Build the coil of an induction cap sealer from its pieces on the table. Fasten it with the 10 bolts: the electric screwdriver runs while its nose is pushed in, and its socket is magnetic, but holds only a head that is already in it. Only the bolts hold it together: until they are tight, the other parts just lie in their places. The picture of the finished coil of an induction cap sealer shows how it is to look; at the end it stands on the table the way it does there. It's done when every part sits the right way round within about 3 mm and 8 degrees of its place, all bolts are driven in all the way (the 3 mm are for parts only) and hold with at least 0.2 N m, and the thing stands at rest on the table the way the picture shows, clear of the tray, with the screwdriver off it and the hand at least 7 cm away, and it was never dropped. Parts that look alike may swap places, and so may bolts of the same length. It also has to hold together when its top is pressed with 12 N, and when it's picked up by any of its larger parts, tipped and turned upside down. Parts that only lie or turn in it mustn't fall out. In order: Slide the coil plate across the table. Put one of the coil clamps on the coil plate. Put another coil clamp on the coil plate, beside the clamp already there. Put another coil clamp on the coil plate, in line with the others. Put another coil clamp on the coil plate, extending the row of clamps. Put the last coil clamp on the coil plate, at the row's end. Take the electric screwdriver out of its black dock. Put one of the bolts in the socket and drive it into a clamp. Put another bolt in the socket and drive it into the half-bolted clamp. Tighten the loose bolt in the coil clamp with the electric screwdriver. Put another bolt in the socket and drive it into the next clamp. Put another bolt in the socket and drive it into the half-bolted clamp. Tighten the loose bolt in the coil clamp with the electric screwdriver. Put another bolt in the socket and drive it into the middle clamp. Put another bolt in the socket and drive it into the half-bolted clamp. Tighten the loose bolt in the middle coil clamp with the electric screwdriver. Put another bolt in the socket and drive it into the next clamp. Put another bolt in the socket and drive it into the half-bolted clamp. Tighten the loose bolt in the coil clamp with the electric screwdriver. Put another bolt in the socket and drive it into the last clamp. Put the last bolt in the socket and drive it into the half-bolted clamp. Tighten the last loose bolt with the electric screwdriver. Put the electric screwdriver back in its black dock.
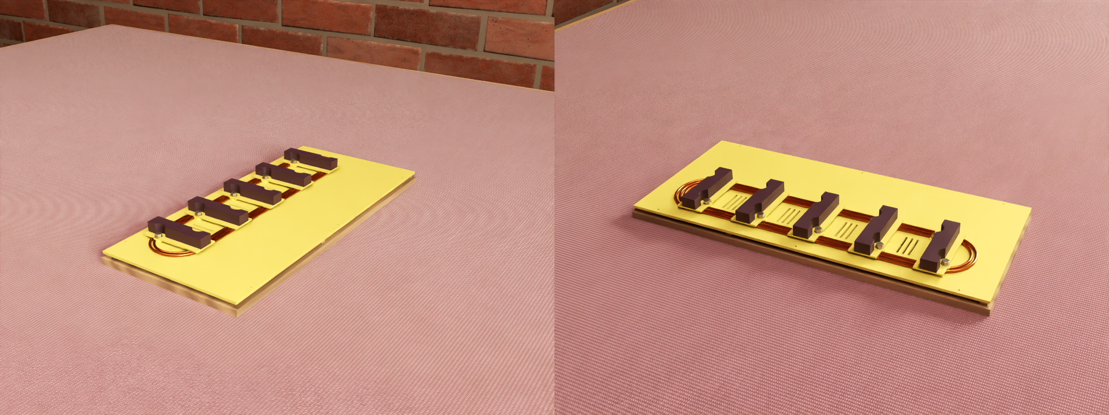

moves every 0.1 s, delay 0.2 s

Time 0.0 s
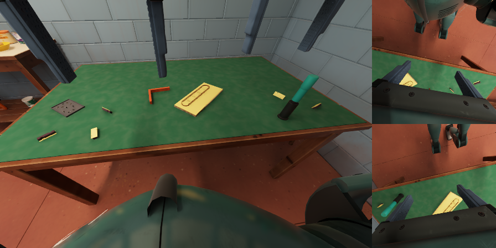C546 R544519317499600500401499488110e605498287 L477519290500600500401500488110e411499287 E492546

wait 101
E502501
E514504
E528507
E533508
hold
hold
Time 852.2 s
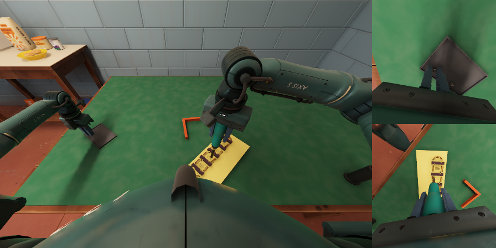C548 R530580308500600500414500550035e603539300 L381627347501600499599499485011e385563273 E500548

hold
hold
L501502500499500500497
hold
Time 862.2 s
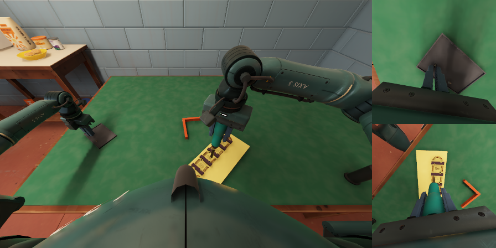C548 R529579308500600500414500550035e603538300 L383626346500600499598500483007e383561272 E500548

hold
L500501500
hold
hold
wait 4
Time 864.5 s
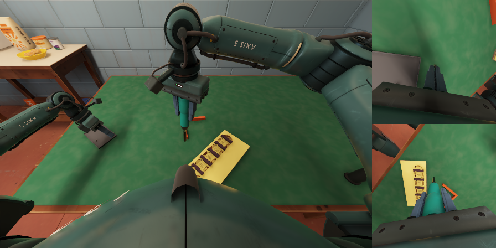C548 R503566318500600501414500550035e577525309 L421616336547588499570462439002e379562263 E500548

L552494487512515480500
L551494487513514480500
L550494487514513481500
R500499500 L550493488515511481500
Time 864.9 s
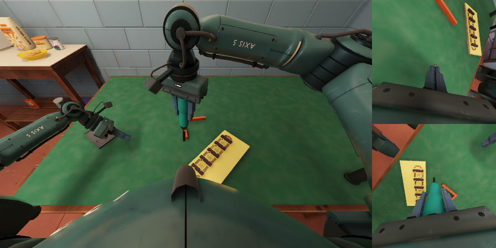C548 R502566318500600501414500550035e576524309 L443613330570571499541458419002e380566260 E500548

L549493488516510481500
L549493487516510481500
L548492487517509481500
L548492487517507481500
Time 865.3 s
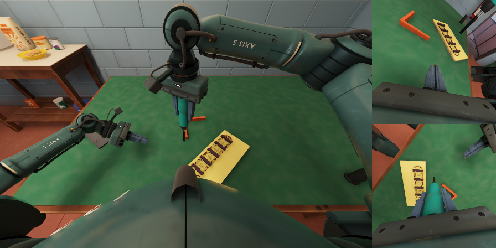C548 R502566318500600501414500550035e576524309 L465610324587549500516471406002e383575257 E500548

L548493487516505482500
L545495490513503485500
L541498493510502490500
L536501496506501494500
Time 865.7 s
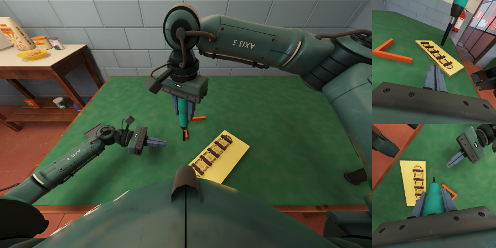C548 R502566318500600501414500550035e576524309 L486607319597523500501492400002e392588255 E500548

L531503499
L523504500501500499500
L515502500
L508501500
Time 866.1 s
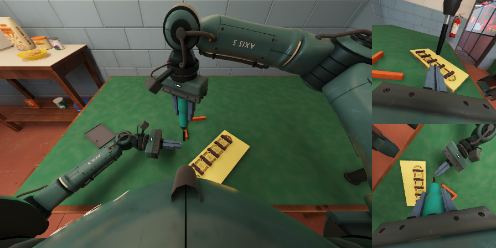C548 R502566318500600501414500550035e576524309 L501608317599515499500500400002e402596256 E500548

hold
hold
hold
hold
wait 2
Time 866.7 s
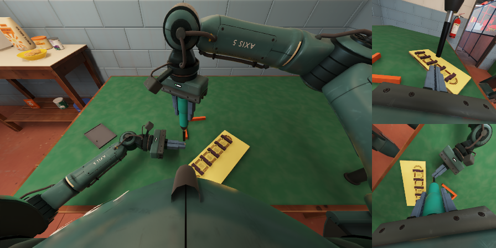C548 R502566318500600501414500550035e576524309 L503608317599515500500500400002e404597258 E500548

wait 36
R500500500
R501503500
R501506500
R501508500
R501508500
R501507500
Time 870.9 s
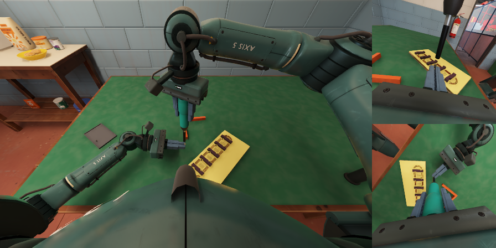C548 R503568318500600501414500550035e577525309 L503608317599515500500500400002e404597258 E500548

R501506500
R500504500
R500503500
R500502500
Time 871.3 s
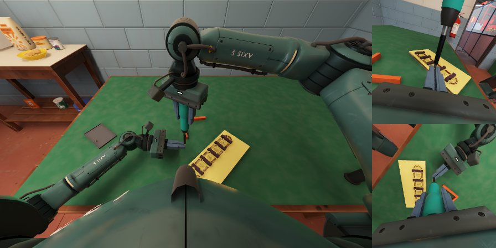C548 R503571318500600501414500550035e577527310 L503608317599515500500500400002e404597257 E500548

R500503500
R500504500
R500504500501500500500
R500504500
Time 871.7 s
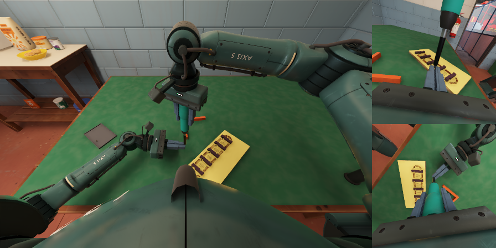C548 R503572318500600501414500550035e577527310 L503609317599516500500500400002e404597257 E500548

R500504500
R500504500
L501497500500500498500
L501497500500500496500
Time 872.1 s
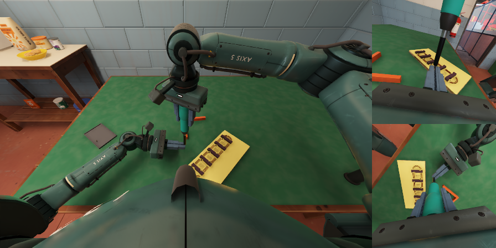C548 R503573318500600501414499550035e577528310 L503609318599516500500500400002e404597258 E500548

L501497499500500494500
L500498499500500493500
L501498499500501493500
L501498500500500494500
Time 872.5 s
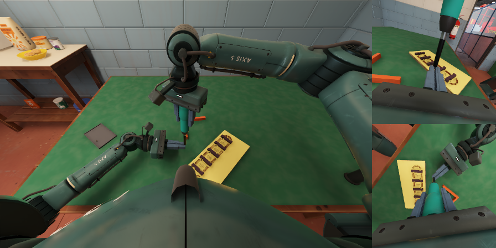C548 R503573318500600501414499550035e577528310 L504608318599512500500500400002e405598257 E500548

L501499500500500495500
hold
hold
hold
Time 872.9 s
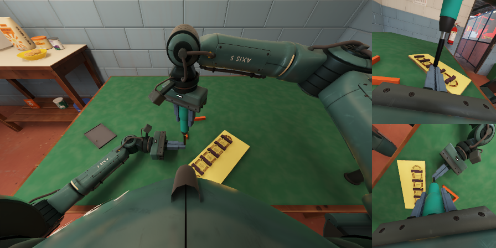C548 R503573318500600501414500550035e577528310 L504608318600504500500500400001e408601255 E500548

hold
Re499514501
hold
L500498500
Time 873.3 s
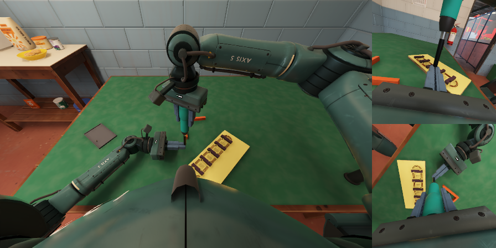C548 R503573318500600501414500550035e577528310 L504608318600503500500500400001e408601255 E500548

hold
hold
hold
hold
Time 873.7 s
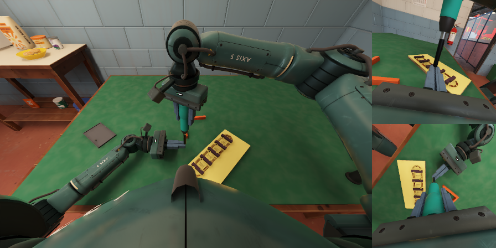C548 R498574318500600501413500549035e572531311 L498609317600504501501500400001e403602254 E500548

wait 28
L500499500500500499508
hold
hold
hold
hold
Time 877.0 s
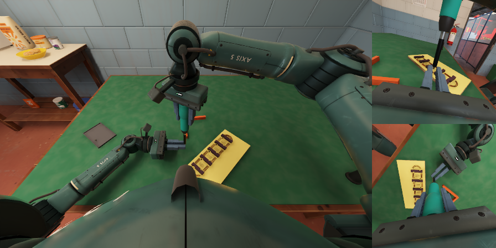C548 R498574318500600501413499549035e572531311 L498609317600503501501500400009e403602254 E500548

R500496499
R501488499e501490499
R505488494e507484496
R512495486
R520505477e523498494 L498504499500500501500
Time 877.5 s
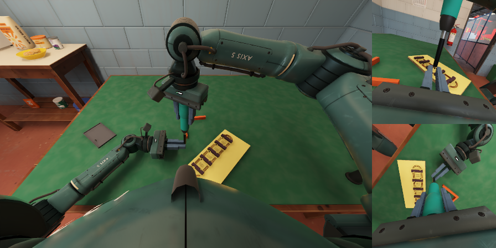C548 R498572318500600501413499549035e572530310 L499608317600503501501500400009e403602254 E500548

R526512471 L494506499501501502500
R528517469 L505508497503504507500
R526518470499500500500 L525507495505507514500
R520518476 L541505494507511518500
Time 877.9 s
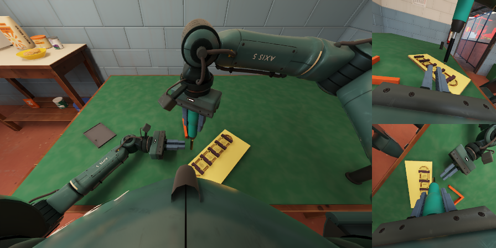C548 R506573309500600502413499549035e581528308 L497609317600504500500501400009e403602253 E500548

R512518486 L546505493507513519500
R506517494 L545505494506515520500
R502514497 L545505494506516519500
R501508499 L545505493505518517500
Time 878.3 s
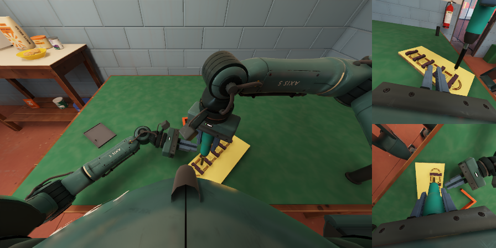C548 R514582299499600501413499549035e589533305 L512612315595528487484507402009e408598268 E500548

R500503500 L546504493504519516500
L544503494503519515500
L541503494502518513500
L532506495501515509500
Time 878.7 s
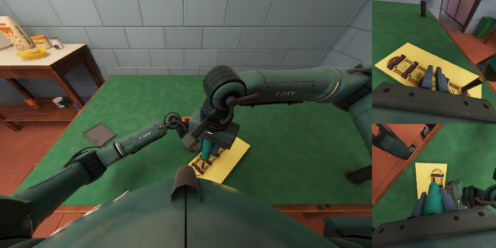C548 R515586298500600501413499549035e590535305 L532614312578552466457507410009e427591289 E500548

L520511496500509505500
L509514498500504503500
L504513500
L501509500
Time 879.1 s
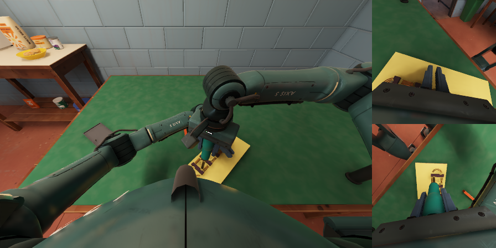C548 R515586298500600501413499549035e590535305 L546617310561563451438500422009e449583297 E500548

L500504500500500500500
hold
hold
L500500500
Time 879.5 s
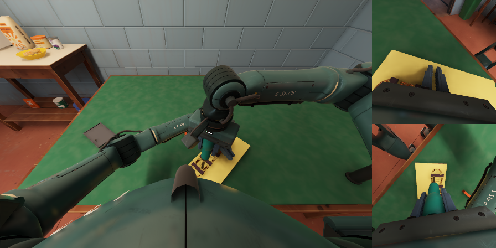C548 R515586298500600501413499549035e590535305 L547621310559564451437499423009e452583296 E500548

hold
hold
hold
hold
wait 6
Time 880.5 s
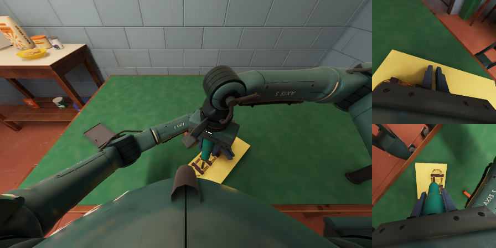C548 R515586298500600501413499549035e590535305 L547621310559564451437499423009e452583296 E500548

hold
hold
hold
hold
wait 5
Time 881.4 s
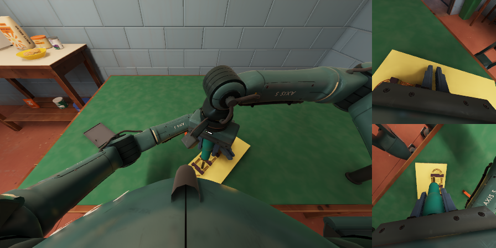C548 R515586298500600501413499549035e590535305 L547621310559564451437499423009e452583296 E500548

hold
hold
hold
hold
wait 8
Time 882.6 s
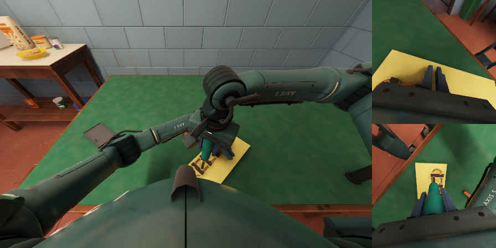C548 R515586298500600501413499549035e590535305 L547621310559564451437499423009e452583296 E500548

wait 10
R500500499 L500501500
R500501499 L500502500
R500503500 L500502500
R500504500 L500502500
R500504500
R500504500 L500501499
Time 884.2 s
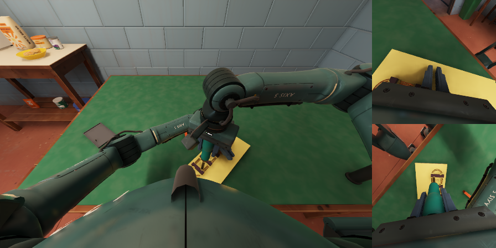C548 R515587298500600501413499549035e590536305 L547622310559564451437499423009e452583296 E500548

R500503500
R500502500 L500501500
R500502500
R500502500 L500501500
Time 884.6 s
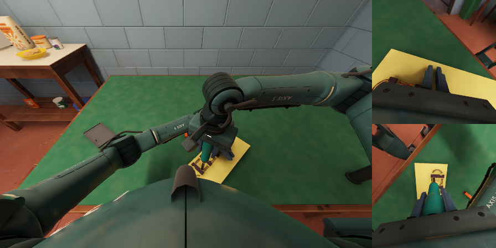C548 R515589298500600501413499549035e590537305 L547622310559564451437499423009e452584296 E500548

R500501500 L500501500
R500501500 L500501500
R500502500
R500502500 L500501500
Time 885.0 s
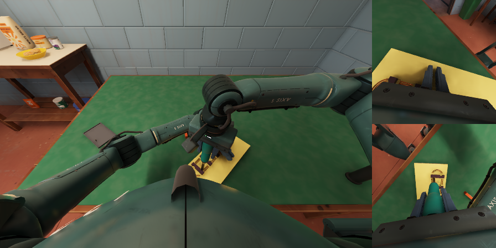C548 R515590298500600501413499549035e590538305 L547623310559564451437499423009e452584296 E500548

R500502500
L500501500
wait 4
Re499519500 Le497494505
L500502500
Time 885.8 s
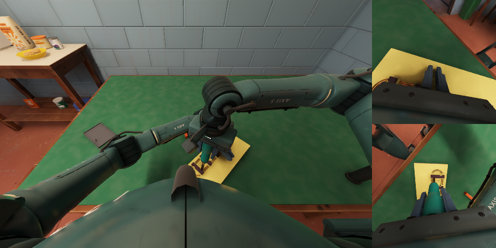C548 R515591298500600501413499549035e590538305 L547623310560564451437499423009e452584296 E500548

hold
R500501500 L500501500
hold
hold
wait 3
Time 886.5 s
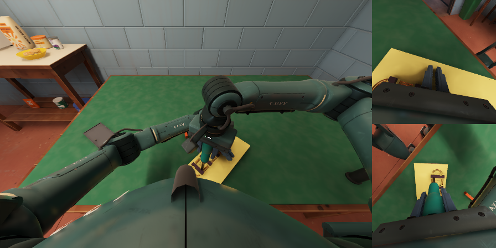C548 R515590298500600501413499549035e590542305 L547623310560564451437499423009e451582297 E500548

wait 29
R500502500
R500504500
R500505500
R500505500
hold
hold
hold
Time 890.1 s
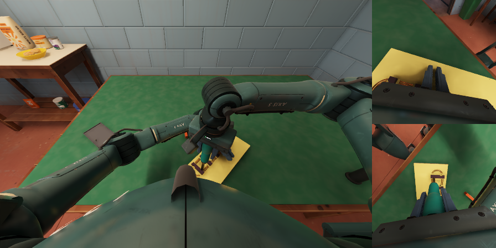C548 R515591298500600501413499549035e590543305 L547623310560564451437499423009e451582297 E500548

hold
hold
hold
hold
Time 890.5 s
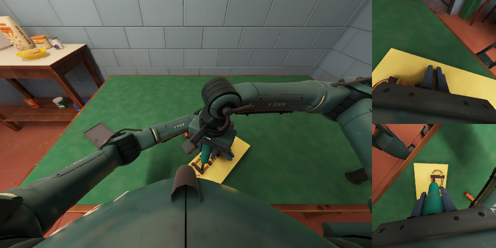C548 R515591298500600501413499549035e590543305 L547623310560564451437499423009e451582297 E500548

hold
R501501500
R501499500
hold
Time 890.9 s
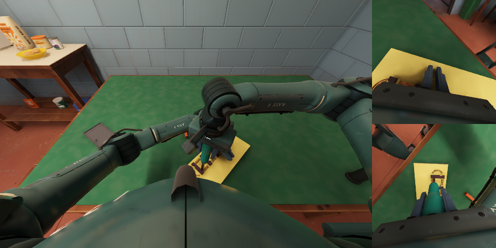C548 R515591298500600501413499549035e590543305 L547623310560564451437499423009e451582297 E500548

R500501500
hold
hold
Re499513500
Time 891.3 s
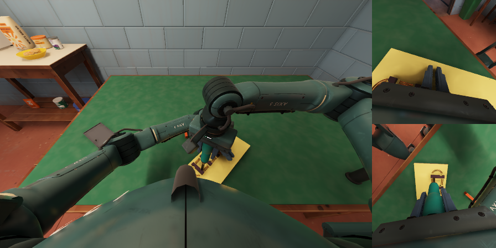C548 R515591298499600501413499549035e590543305 L547623310560564451437499423009e451582297 E500548

hold
hold
hold
hold
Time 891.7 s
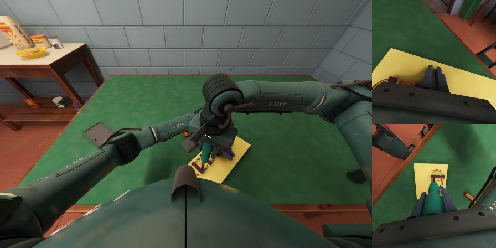C548 R517590298500600501413499550035e592545305 L549623311559564451437499423009e453583298 E500548

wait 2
R500495500
R500486500
R500476500
R500472500e498481502
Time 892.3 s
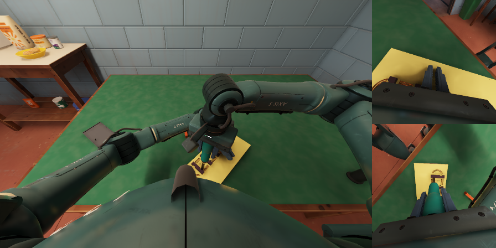C548 R515589298500600501413499549035e590544305 L547622310560563451437499423009e451582297 E500548

R500475500e499477500
R500481500e500478499 Le500500500
R500489500 L497496502
R500495500 L493488505500500500506
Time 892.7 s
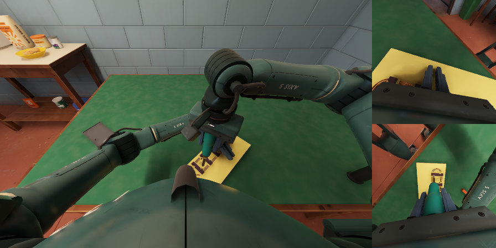C548 R517579298500600501413499550035e591537306 L549622310559563451437499423009e453583298 E500548

L488481508499499501500
L484476511498498503500
L476481510495492508500
L466490508489484515500
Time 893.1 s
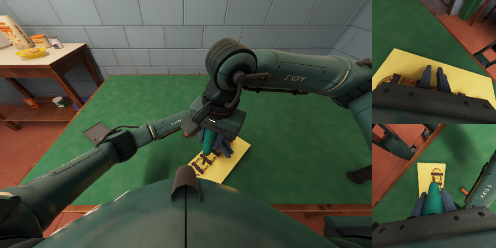C548 R517577298500600501413499550035e591534305 L546618312559564451437498422015e450581299 E500548

L459498507485478520500
L458501506484475522500
L457502506484473523500
L457503506484473523500
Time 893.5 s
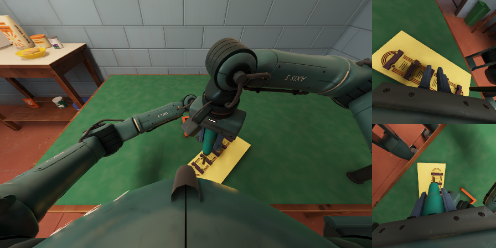C548 R517577298500600501413499550035e591534305 L533613316556568454457476413015e438577301 E500548

L456503506484472522500
L457502506485471521500
L457502506486470521500
L456503506487469521500
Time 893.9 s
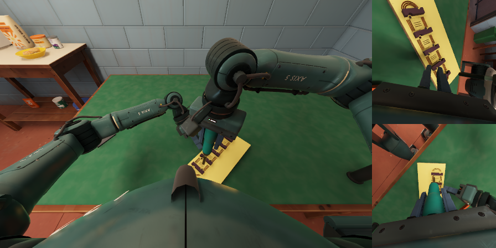C548 R517577298500600501413499550035e591535305 L514614319550576459507449415015e423573300 E500548

L456503505487469520500
L457501506488469519500
L458501506489469518500
L456502506489468518500
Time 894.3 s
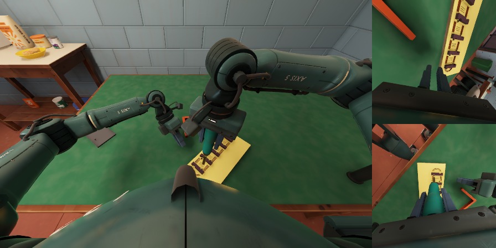C548 R517577298500600501413499550035e591535305 L495615321544583464559444442015e409568297 E500548

L455502506489466518500
L456501507491466517500
L457501506492466517500
L456502505492465516500
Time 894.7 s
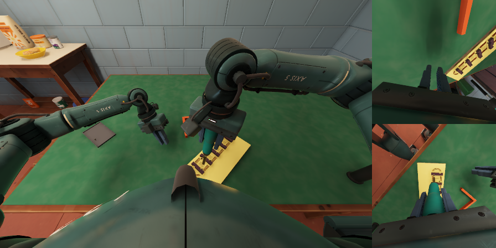C548 R517577298500600501413499550035e591535305 L476615324537588470590458488015e398563291 E500548

L456502505493466515500
L455502506493465515500
L456502506494464514500
L457502506495464513500
